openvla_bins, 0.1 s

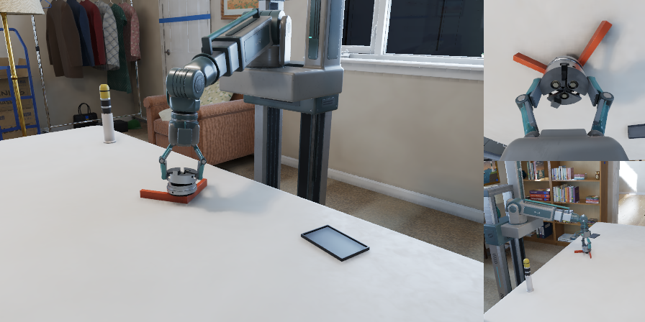R -150 37 990, -7 97 25, 98 2 21, 75. Base. Camera 405, 0 -95 -31

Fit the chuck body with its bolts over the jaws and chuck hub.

127 129 129 128 128 128 169 128 128 128
